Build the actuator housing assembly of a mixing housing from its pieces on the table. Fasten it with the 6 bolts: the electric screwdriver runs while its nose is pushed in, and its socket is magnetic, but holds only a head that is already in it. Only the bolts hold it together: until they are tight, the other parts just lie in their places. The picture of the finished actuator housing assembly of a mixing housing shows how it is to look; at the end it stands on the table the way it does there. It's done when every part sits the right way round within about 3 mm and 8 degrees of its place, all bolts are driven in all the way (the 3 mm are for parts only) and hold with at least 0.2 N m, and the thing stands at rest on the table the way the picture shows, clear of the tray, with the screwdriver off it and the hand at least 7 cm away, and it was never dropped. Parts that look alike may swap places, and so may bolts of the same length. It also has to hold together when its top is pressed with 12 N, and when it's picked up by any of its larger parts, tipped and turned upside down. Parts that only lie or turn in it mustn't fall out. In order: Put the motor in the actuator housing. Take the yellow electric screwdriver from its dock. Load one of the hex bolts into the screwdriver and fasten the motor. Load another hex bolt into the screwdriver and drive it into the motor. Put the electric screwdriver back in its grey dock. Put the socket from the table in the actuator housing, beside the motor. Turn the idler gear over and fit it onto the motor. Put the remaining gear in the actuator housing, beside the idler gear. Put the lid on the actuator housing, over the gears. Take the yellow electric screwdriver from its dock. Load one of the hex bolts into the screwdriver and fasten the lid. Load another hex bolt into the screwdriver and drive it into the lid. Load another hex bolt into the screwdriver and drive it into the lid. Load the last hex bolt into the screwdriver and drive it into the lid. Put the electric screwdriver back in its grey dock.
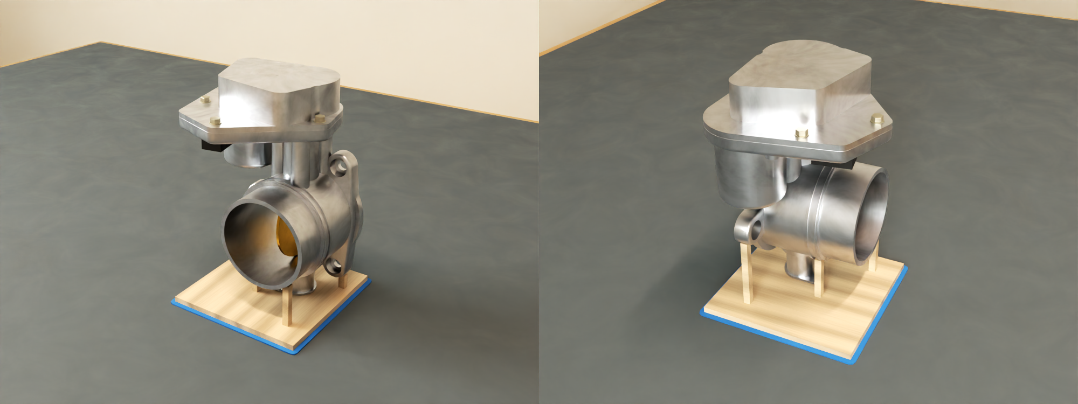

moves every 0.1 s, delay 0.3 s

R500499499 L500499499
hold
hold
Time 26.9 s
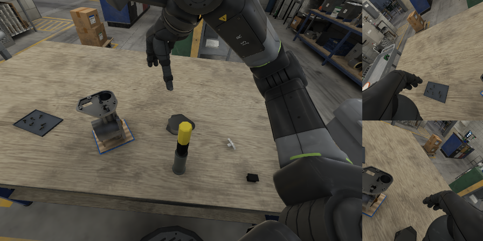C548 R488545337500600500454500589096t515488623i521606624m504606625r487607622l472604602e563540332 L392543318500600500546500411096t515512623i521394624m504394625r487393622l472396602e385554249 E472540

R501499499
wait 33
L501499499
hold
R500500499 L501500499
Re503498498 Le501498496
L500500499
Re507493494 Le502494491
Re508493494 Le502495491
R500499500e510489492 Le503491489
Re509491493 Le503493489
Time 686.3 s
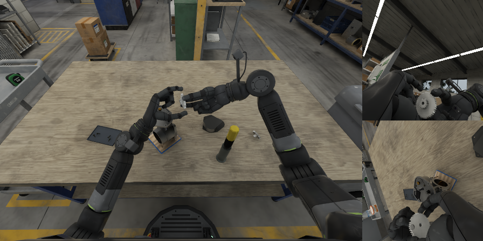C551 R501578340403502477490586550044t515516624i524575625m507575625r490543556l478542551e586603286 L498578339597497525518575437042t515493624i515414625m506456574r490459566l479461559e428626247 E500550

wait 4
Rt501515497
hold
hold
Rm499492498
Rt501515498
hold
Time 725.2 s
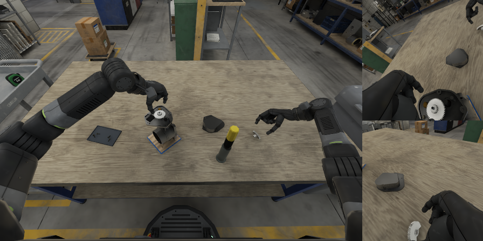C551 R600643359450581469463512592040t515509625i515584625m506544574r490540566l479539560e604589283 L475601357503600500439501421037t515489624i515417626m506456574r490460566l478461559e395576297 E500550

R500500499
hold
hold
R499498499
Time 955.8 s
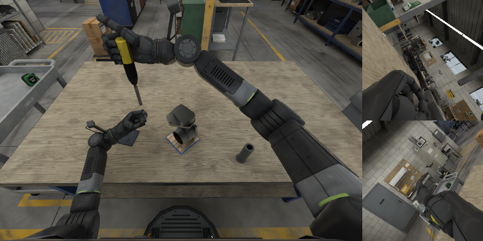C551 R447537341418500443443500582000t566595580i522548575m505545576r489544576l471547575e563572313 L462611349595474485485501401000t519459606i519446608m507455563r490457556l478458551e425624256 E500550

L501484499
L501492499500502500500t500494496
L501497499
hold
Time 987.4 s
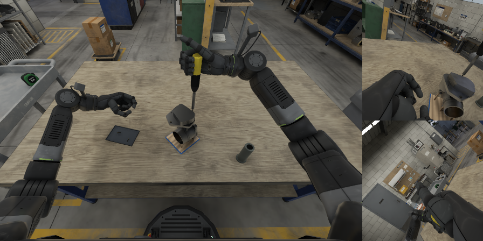C551 R497554351418500443443499582000t566595580i522548575m505545576r489544575l471547575e589587297 L448607355578555472465501406007t517469607i518437608m507456574r490460566l478461559e397605272 E500550

hold
hold
hold
hold
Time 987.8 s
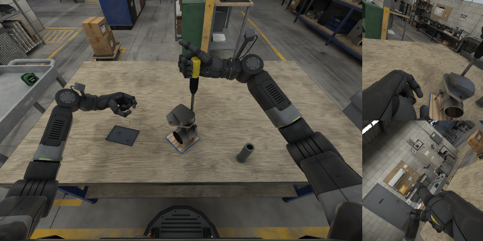C551 R497556351418500443443499582000t566595580i522548575m505545576r489544575l471547575e589588297 L448607355579555472465501406007t517469607i518437608m507456574r490460566l478461559e397605272 E500550

hold
hold
hold
hold
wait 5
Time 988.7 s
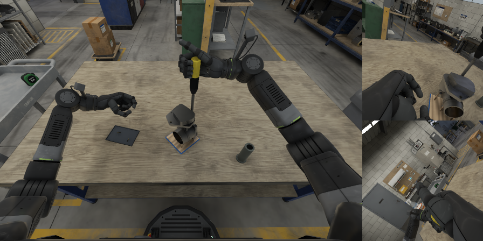C551 R497556351418500443443499582000t566595580i522548575m505545576r489544575l471547575e589588297 L448607355579555472465501406007t517469607i518437608m507456574r490460566l478461559e397605272 E500550

hold
hold
hold
hold
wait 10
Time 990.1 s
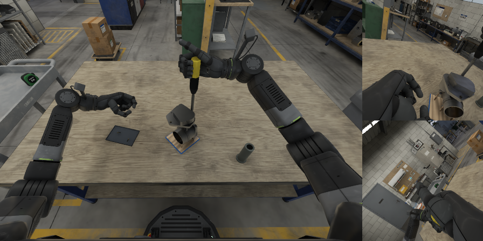C551 R497556351418500443443499582000t566595580i522548575m505545576r489544575l471547575e589588297 L448607355579555472465501406007t517469607i518437608m507456574r490460566l478461559e397605272 E500550

hold
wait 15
R500499499
hold
R500500499
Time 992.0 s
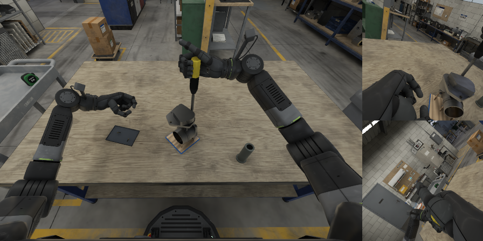C551 R497556351418500443443499582000t566595580i522548575m505545576r489544575l471547575e589588297 L448607355579555472465501406007t517469607i518437608m507456574r490460566l478461559e397605272 E500550

R500501499
R500502499
R500503499e501499499
R501504498
R501505498
R501505498
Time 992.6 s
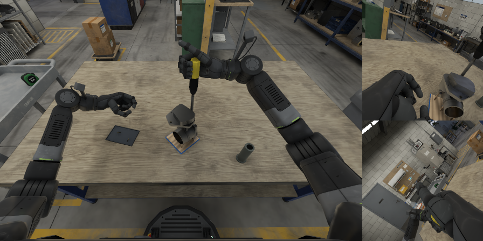C551 R496557351418500443443499582000t566595580i522548575m505545576r489544575l471547575e589588297 L448607355579555472465501406007t517469607i518437608m507456574r490460566l478461559e397605272 E500550

hold
hold
R501498499
hold
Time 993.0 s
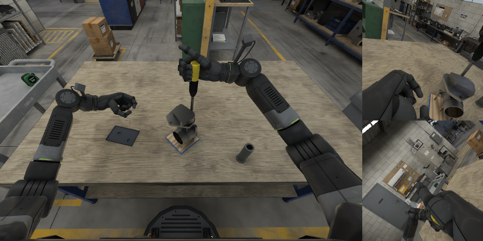C551 R496559351418500443443499582000t566595580i522548575m505545576r489544575l471547575e589589296 L448607355579555472465501406007t517469607i518437608m507456574r490460566l478461559e397605272 E500550

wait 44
R500500499
R500504499
R501507499
R501509499
hold
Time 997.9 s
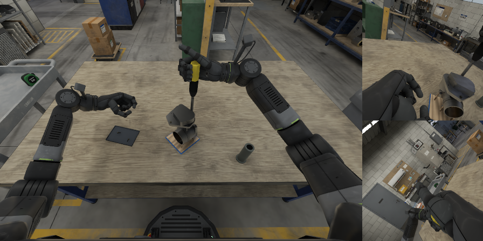C551 R496559351418500443443499582000t566595580i522548575m505545576r489544575l471547575e589589296 L448607355579555472465501406007t517469607i518437608m507456574r490460566l478461559e397605272 E500550

R501506500
R501506500t498501500
hold
hold
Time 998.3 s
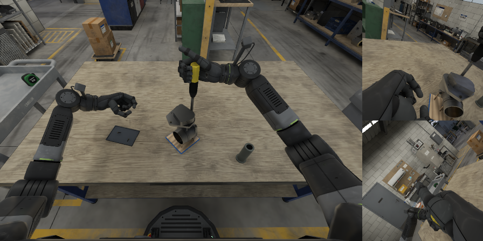C551 R496561351418501443443498582000t566594580i522548575m505545576r489544575l471547575e589589297 L448607355579555472465501406007t517469607i518437608m507456574r490460566l478461559e398605273 E500550

hold
hold
hold
hold
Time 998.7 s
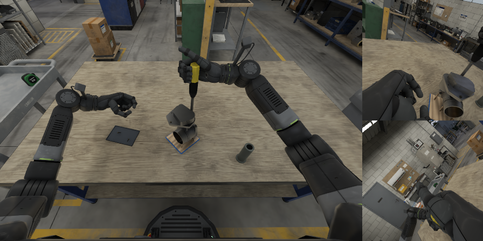C551 R496561351418501443443498582000t566595580i522548575m505545576r489544575l471547575e589589297 L448607355579555472465501406007t517469607i518437608m507456574r490460566l478461559e398605273 E500550

hold
hold
hold
hold
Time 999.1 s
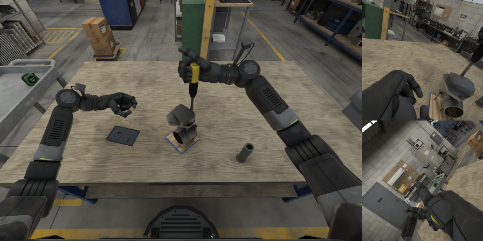C551 R496561351418501443443498582000t566595580i522548575m505545576r489544575l471547575e589589296 L448607355579555472465501406007t517469607i518437608m507456574r490460566l478461559e398605273 E500550

hold
R501505500
hold
hold
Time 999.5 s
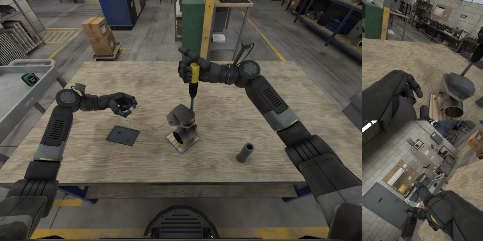C551 R496561351418501443443499582000t566595580i522548575m505545576r489544575l471547575e589590296 L448607355579555472465501406007t517469607i518437608m507456574r490460566l478461559e398605273 E500550

hold
hold
hold
hold
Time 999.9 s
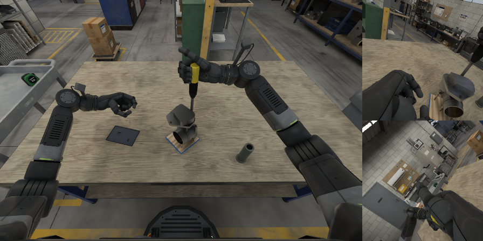C551 R496561351418501443443499582000t566595580i522548575m505545576r489544575l471547575e589590296 L448607355579555472465501406007t517469607i518437608m507456574r490460566l478461559e398605273 E500550

hold
R501505500
hold
hold
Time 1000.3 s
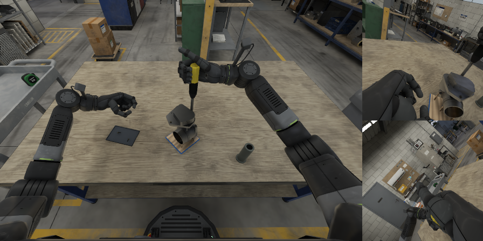C551 R496562351418501443443499582000t566595580i522548575m505545576r489544575l471547575e589590296 L448607355579555472465501406007t517469607i518437608m507456574r490460566l478461559e398605273 E500550

Rm500500496
Ri500500496r500500496l500499498
hold
hold
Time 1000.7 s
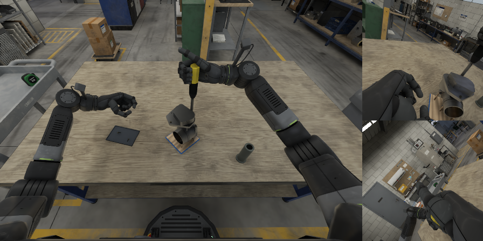C551 R496562351418501443443499582000t566595580i522548575m505545575r489544575l471546575e589590296 L448607355579555472465501406007t517469607i518437608m507456574r490460566l478461559e398605273 E500550

hold
hold
Re458536492
hold
hold
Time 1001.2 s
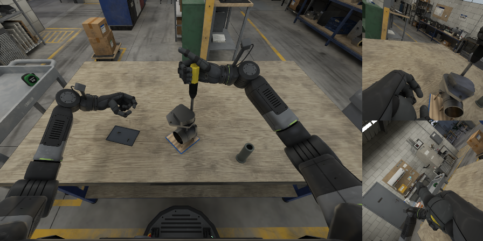C551 R496562351418501443443498582000t566595580i522548575m505545575r489544575l471546575e589590296 L448607355579555472465501406007t517469607i518437608m507456574r490460566l478461559e398605273 E500550

hold
R502504500i501500496m500500496r500500496
Rm500500495l500499498
hold
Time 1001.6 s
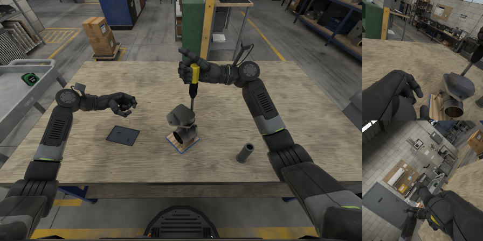C551 R496562351418501443443499582000t566595580i522547575m505544575r489543575l471546575e579598295 L449607355579555472465501406007t517469607i518437608m507456574r490460566l478461559e398605273 E500550

hold
hold
hold
hold
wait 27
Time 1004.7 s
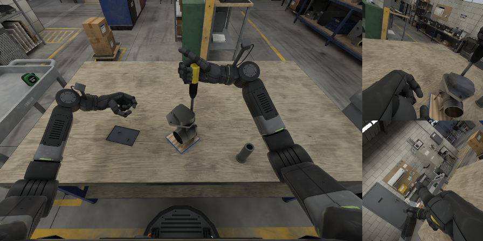C551 R496562351418501443443498582000t566595580i522547575m505544575r489543575l471545575e578598295 L448607355579555472465501406007t517469607i518437608m507456574r490460566l478461559e398605273 E500550

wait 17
R501502500 L500501499500498501500t500499500i500501500
R501498499 L499504498499494503500t500496499i500503499m500500499r500500499l501500499
R500493499 L496509496498489507500t501494498i501505498m500500497r500500497l501500497
R500489498 L493513495496484510500t501495498i501505498
R501483498 L490516493496479513500t500497498m500500497r500500497l501500498
R501473497 L489518491495476514500t499504502i499497502m499500502r500500502l500500502
R499468496 L489520489495474515500r500500502l500501502
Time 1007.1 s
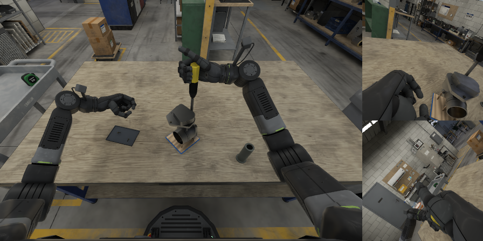C551 R496561351418501443443499582000t566595580i522547575m505544575r489543575l471545575e578598295 L447610355578559478475497403001t518464605i519441606m507456572r490460564l479460557e395606267 E500550

R493464494 L490522490495474516500m500500503r500500502l500500502
R487466490 L489522492495474516500t500501500m500500502r500500502l500500502
R480470486 L489522493495474516500
R479478485501500499500 L489522493495474516500
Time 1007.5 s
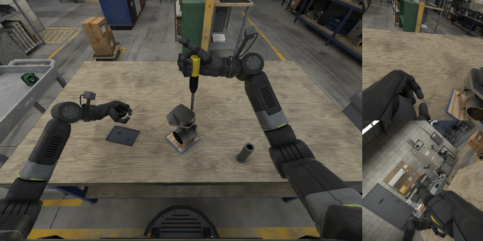C551 R496551350418500443443499582000t566595580i522547575m505544575r489543575l471545574e578593298 L442618353569572497508489401004t517467607i518439608m506456573r490460564l479461558e390606257 E500550

R482484488 L489522493495474516500
R488489491 L489522493495473516500
L490523493494473516500
L490523493494473516500
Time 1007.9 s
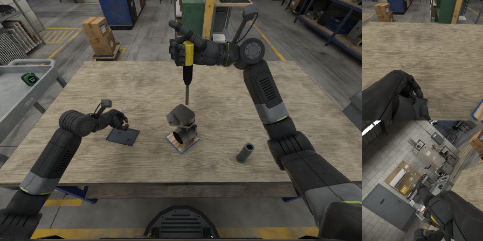C551 R488541346418500443443499582000t566595580i522547575m505544575r489543575l471545574e576590302 L437628351551585513543488411004t517467606i518439608m506457574r490460566l479461560e394610253 E500550

L490525494494474516500
R501499499 L491528495495477515500
L494534496496483511500
L496535497498490507500
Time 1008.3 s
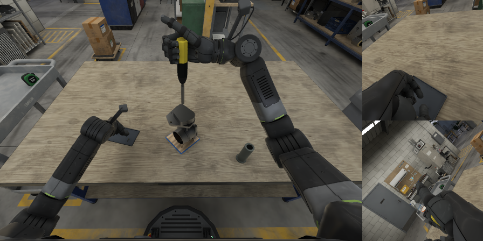C551 R486539345418500443443499582000t566595580i522547575m505544575r489543575l471545574e576589302 L432636349529593520570493429004t517467606i518439608m506457574r490460566l479461560e401614255 E500550

L499530497499495503500
L500521498
hold
R501498499
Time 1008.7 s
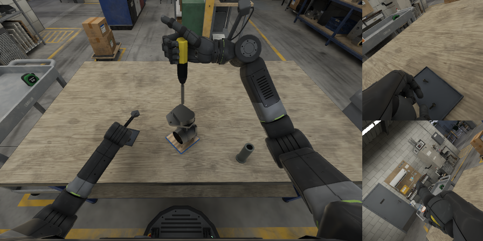C551 R486539345418500443443499582000t566595580i522547575m505544575r489543575l471545574e575590302 L428648347510597520586502448004t517467606i518439608m506457574r490460566l479461560e409618256 E500550

hold
hold
L500499499
hold
hold
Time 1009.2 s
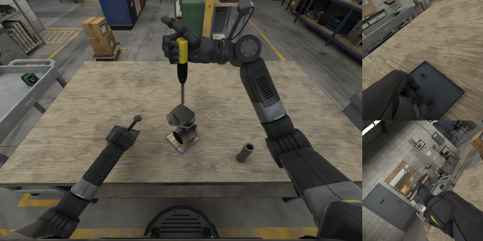C551 R486539345418500443443499582000t566595580i522547575m505544575r489543575l471545574e575589302 L428654347509598520586502450004t517467606i518439608m506457574r490460566l479461560e410619255 E500550

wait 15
L501500500
L502502503
L503504505
L503506503
L502506501
L501504499
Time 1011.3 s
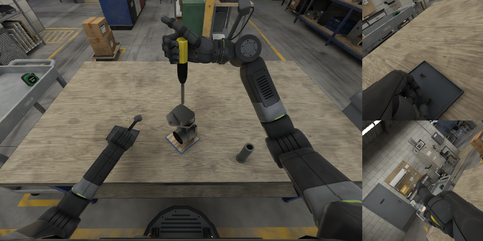C551 R486539345418500443443499582000t566595580i522547575m505544575r489543575l471545574e575589302 L429655348509598520586502450004t517467606i518439608m506457574r490460566l479461560e411619255 E500550

hold
hold
hold
hold
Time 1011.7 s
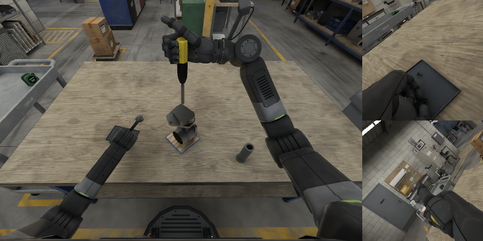C551 R486539345418500443443499582000t566595580i522547575m505544575r489543575l471545574e575589302 L429657349509598520586502450004t517467606i518439608m506457574r490460566l479461560e412620256 E500550

hold
L500501499
L501503499
L501504499
L501503499
L500503499
Lt500498501i500502500
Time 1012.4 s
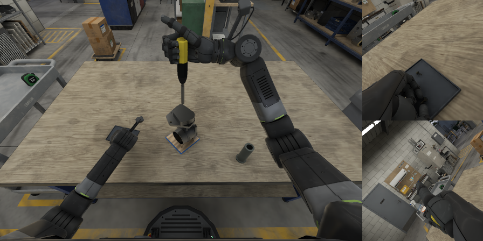C551 R486539345418500443443499582000t566595580i522547575m505544575r489543575l471545574e575589302 L429658349509598520586502450004t517467606i518439608m506457574r490460566l479461560e412620256 E500550

L500502499t500499500i500501499
Lt501497499i501503498m500500498r500500498l500500499
Lt501495498i501505497m500500497r500500497l500500497
Lm500500497r500500497l501500497
L500500499i500503499m500500497r500500497l501499497
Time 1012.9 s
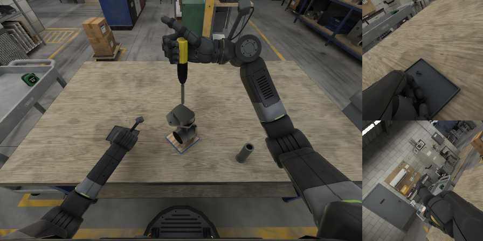C551 R486539345418500443443499582000t566595580i522547575m505544575r489543575l471545574e575590302 L429658349509598520586502450002t518465605i518440607m506457574r490460566l479461560e412620256 E500550

L500499499500500500500m500500497r500500497l501499497
Lt500497500i500501501m500500497r500500497
Li500502501m500500497r500500497l500500498
Lt499497500i500502500m500500497r500500497l500500498
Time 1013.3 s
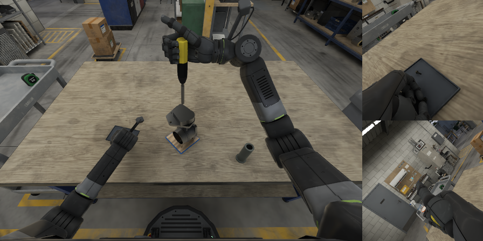C551 R486539345418500443443499582000t566595580i522547575m505544575r489543575l471545574e575590302 L429658349509598520586502450000t518462604i519444605m506457570r490460562l479460556e412620256 E500550

Lt500497499i501503499m500500497l500500498
Lt499500501i500500501m500499498r500499498l500499498
Lt500498499i500502499r499498500l500499500
Lt500497499i500503499m500499499r499498499l500499500
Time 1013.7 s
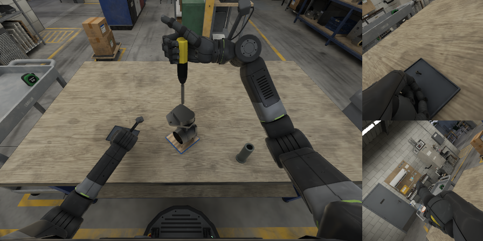C551 R486539345418500443443499582000t566595580i522547575m505544575r489543575l471545574e575589302 L429658349510598520586502450000t518460605i519445606m506457565r491460558l479460553e412620255 E500550

Li500504498l500499499
Lt500496499
Li501504498m500500499r500499499
hold
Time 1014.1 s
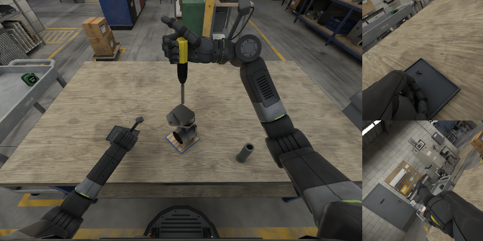C551 R486539345418500443443499582000t566595580i522547575m505544575r489543575l471545574e575589302 L429658349510598520586502450000t518460605i519445607m506455564r490458557l479458552e412620255 E500550

hold
hold
hold
hold
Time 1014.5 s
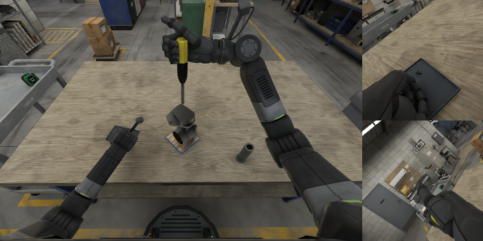C551 R486539345418500443443499582000t566595580i522547575m505544575r489543575l471545574e575589302 L429658349510598520586502450000t518459605i519445607m506455563r490457556l478458551e412620255 E500550

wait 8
Lt501497499
hold
hold
hold
hold
hold
hold
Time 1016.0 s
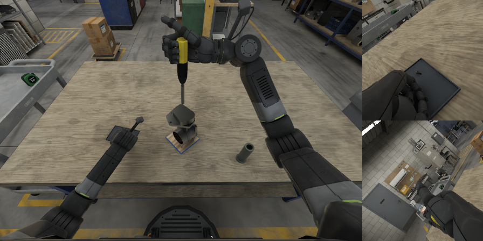C551 R486539345418500443443499582000t566595580i522547575m505544575r489543575l471545574e575589302 L429658349510598520586502450000t518459605i519445607m506455563r490457556l478458551e412620255 E500550

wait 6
L500498500
L500494499
L500490499
L500485499i500505497
L501479500t500496498
L501471500
L502467500497504498500
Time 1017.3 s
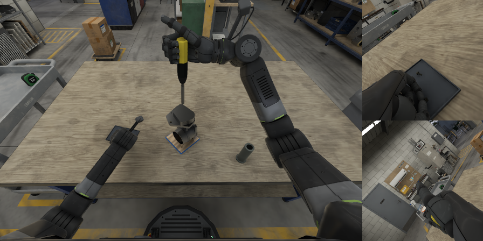C551 R486539345418500443443499582000t566595580i522547575m505544575r489543575l471545574e575589302 L429656349510598520586502450000t519460605i519446607m506455563r490457556l478458551e412620256 E500550

L504470500492510493500
L506475502488517489500
L508483502486521485500e486487517
L509487502486523483500
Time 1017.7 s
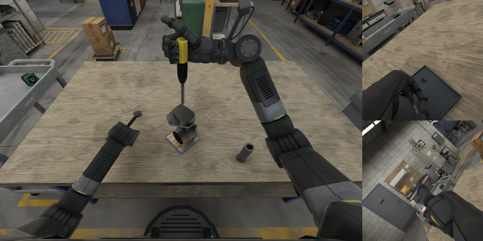C551 R486539345418500443443499582000t566595580i522547575m505544575r489543575l471545574e575589302 L430647349510598519586501449000t518460605i519446607m506455563r490457556l478458551e411619258 E500550

L510490502487523482500
L510490503489522481500
L511490503491521479500
L511489502493521477500
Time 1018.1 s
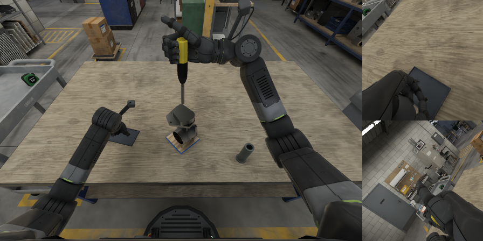C551 R486539345418500443443499582000t566595580i522547575m505544575r489543575l471545574e575590302 L434640349532594494565473429000t518460605i519446607m506455563r490457556l478458551e406614266 E500550

L511489502495520476500
L511489501497518475500
L512489501498516474500i501504498
L513489500500514472500
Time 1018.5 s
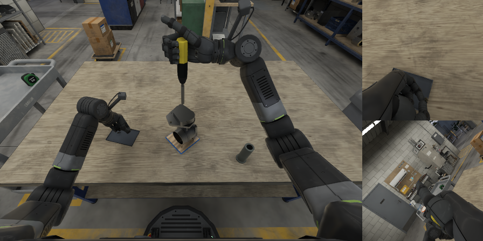C551 R486539345418500443443499582000t566595580i522547575m505544575r489543575l471545574e575590302 L438637349550583473536452420000t518460605i519446607m506455563r490457556l478458551e405611270 E500550

L514489500502512471500
L514490500504509470500
L514489500506506470500
R497498498 L513490499507503470500
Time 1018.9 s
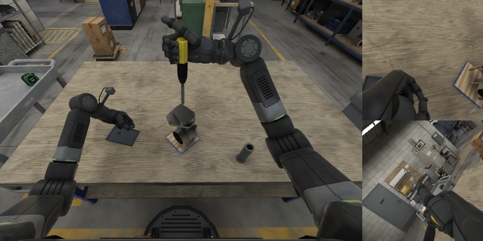C551 R486539345418500443443499582000t566595580i522547575m505544575r489543575l471545574e576590302 L444631349569558456495444417000t518460606i519446607m506455563r490457556l478458551e408610274 E500550

R489498497 L514490498509500471500
R477498496 L514490498509496471500t501496498
R465497495 L515489498509492472500
R454495494e481489512 L516489498509489472500
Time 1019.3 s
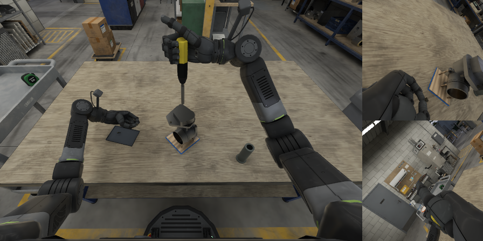C551 R485539344418500443443499582000t566595580i522547575m505544575r489543575l471545574e575590302 L449627350582534454470456415000t518460606i519446607m506455563r490457556l478458551e412612275 E500550

R447494494e478485514 L516489497509486474500e525518476
R445495494 L516490497509484476500e519517470
R448495494 L514490497507483479500e514514467
R455495495 L512492497505484482500e513512470
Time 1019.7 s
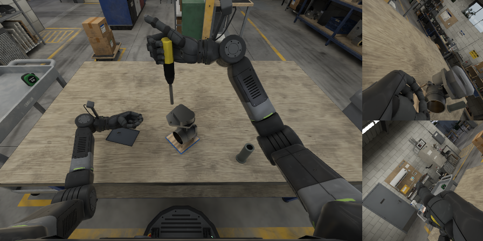C551 R473539343418500443443499582000t566595580i522547575m505544575r489543575l471545574e569588305 L455622350593506464466480408000t519460606i519446607m506455563r490457556l478458551e422618270 E500550

R467495496 L510493497503487487500e510509475
R478497497 L508494497502491491500e506506482
R491498498 L505496498501495496500
hold
